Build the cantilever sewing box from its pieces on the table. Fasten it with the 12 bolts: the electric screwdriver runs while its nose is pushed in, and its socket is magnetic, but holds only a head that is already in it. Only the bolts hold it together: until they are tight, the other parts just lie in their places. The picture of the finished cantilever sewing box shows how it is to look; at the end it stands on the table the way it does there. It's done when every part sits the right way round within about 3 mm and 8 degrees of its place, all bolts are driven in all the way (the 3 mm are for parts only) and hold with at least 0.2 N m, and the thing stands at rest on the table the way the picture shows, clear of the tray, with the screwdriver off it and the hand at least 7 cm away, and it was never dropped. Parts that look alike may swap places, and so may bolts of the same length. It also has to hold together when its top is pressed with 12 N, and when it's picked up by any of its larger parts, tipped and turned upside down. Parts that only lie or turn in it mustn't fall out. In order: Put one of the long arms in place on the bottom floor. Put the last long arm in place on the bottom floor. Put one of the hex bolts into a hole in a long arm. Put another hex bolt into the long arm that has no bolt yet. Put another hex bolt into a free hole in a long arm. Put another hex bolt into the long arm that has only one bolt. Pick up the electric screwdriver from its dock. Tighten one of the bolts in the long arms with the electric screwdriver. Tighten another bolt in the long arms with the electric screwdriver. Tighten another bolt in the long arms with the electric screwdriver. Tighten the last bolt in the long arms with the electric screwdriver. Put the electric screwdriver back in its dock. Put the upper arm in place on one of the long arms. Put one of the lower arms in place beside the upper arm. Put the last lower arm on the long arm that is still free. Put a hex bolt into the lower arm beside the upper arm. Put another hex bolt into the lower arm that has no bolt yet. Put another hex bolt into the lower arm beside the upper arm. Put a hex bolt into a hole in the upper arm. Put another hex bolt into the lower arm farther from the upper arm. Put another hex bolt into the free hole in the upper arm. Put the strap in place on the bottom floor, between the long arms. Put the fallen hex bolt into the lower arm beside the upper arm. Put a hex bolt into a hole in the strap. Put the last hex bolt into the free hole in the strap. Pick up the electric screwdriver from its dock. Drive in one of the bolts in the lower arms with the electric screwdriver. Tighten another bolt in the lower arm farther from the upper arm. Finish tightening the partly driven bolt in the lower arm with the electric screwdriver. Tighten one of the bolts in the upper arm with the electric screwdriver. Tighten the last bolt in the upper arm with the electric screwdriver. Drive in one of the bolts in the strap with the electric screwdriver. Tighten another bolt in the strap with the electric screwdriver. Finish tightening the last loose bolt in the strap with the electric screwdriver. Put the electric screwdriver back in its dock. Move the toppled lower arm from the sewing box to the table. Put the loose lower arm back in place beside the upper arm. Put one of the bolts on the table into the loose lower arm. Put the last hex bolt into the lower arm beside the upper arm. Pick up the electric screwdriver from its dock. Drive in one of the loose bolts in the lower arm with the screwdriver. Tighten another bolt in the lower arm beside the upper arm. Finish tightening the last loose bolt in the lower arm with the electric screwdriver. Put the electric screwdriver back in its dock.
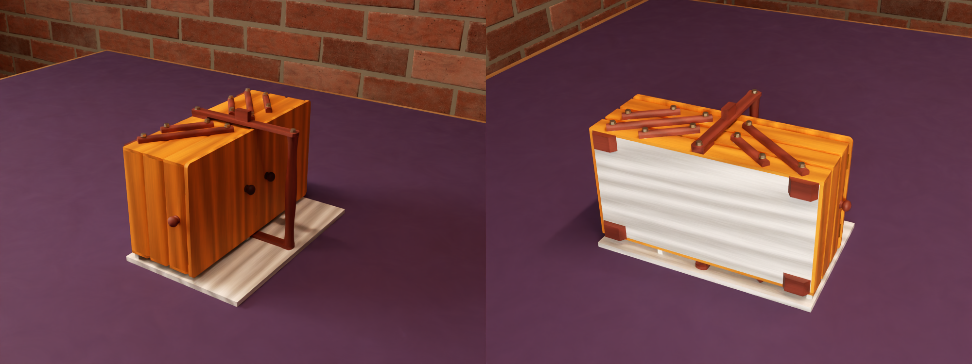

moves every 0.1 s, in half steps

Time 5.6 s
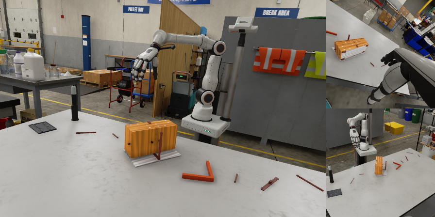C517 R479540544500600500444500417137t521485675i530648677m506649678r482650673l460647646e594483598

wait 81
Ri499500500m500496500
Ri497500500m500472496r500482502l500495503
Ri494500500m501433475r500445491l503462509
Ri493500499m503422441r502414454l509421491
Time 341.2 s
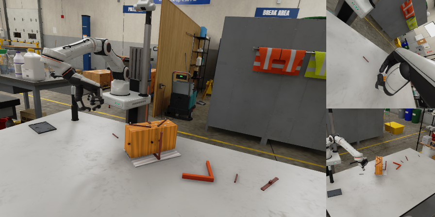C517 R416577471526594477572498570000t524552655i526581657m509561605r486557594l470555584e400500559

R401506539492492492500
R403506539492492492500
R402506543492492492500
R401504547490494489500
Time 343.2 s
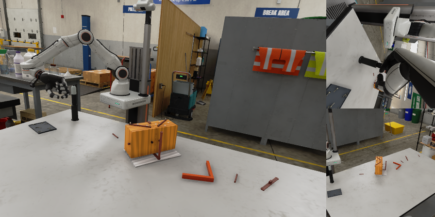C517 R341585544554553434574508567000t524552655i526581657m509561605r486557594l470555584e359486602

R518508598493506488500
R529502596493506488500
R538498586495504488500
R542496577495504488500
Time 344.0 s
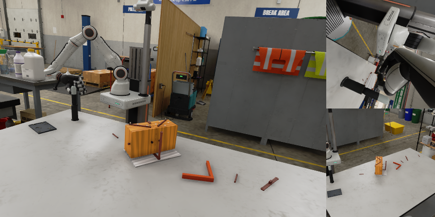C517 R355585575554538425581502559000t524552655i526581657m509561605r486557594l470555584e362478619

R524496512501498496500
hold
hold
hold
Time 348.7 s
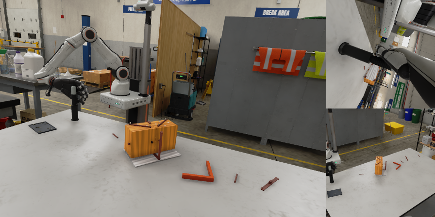C517 R368584532556536426580500560000t591636613i533614649m507619658r482611650l455597630e366482598

R493498486i500489495m500488494r500488495l501491495
Ri499482490m500480489r501481489l502485490
Ri499483489m500480489r501481489l502486490
R504498501i499485488m500482487r501484487l502488489
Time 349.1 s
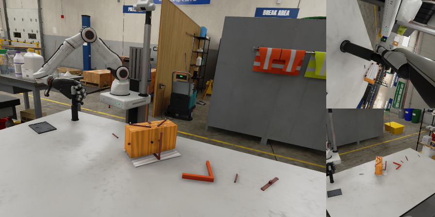C517 R367584530556536425580500560000t591636613i532597640m507601648r482594640l457584620e365483597

R504500501i500487487m500485486r500486486l501489488
R504500501i500488486m500487485r500488485l501491488
Ri500490486m500490484r500490485l501493487
R504498501i500492486m500491484r500492484l501494487
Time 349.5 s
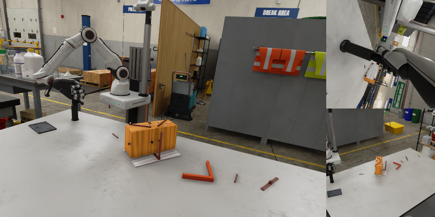C517 R367584530556536425580500560000t591636613i531582623m507583629r483577621l458572605e366483597

R506498502i500501502m500491483r500491484l500494487
Rm500490483r500492483l500494487
R503498505i500504505m500491483r500492483l500495487
Ri500499499m500500501r500500501l500500501
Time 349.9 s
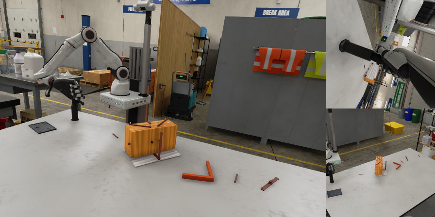C517 R368584530556536425580500560000t591636613i531583625m507571608r483567599l459564588e366482597

R502498501t498501500i500499498m501500500r500500501l500500501
R502498501t496502499i500498497m500500499r500501500l500500501
R504498501i500498497m500500498r500500499l500500499
Rt496502499i500497496m500500498r500500499
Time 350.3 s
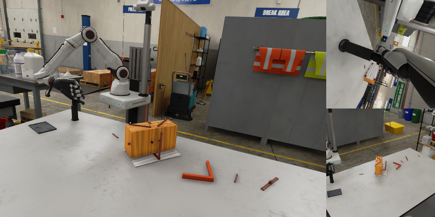C517 R369584529556536425580500560000t588638612i531580621m507570609r483567600l459564588e366482597

R504498501t495502499i500498496m500500498r500500499l500500499
R504498501t495502499i500498497m500499497r500500497
R504498501t497501500i501498497m500499497
R506498502t503499501m500499497r500500497l500500499
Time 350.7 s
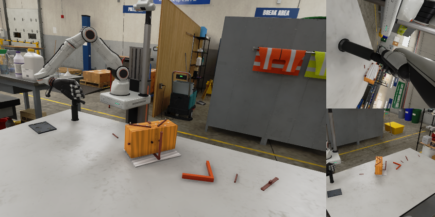C517 R369584529556536425580500560000t584640612i531578619m508569607r483567598l459564587e366482597

Rt507496502i500498497m500499497l500500499
R504500501t506497501i500498497m499499497r500500497
R504500501m499499497l500500499
Ri500498497m500499496r500500498l500500499
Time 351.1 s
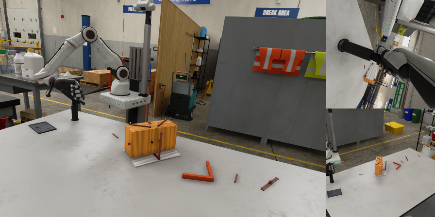C517 R370584529556536425580500560000t590637612i532576618m507567605r483566595l459564586e367482597

Rr500500497
Ri500498497l500500499
Ri500498497m500500496l500500499
Rr500500497
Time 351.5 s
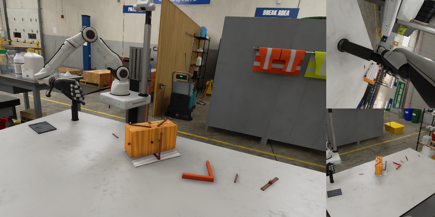C517 R370584529556536425580500560000t590637612i532574617m507566603r483566593l459564585e367482597

R501496502i500498497m500500496l500500499
R501486502m500500496
R501474502i500498497m500500496r500500497l500500499
R499462502m500500496l500500499
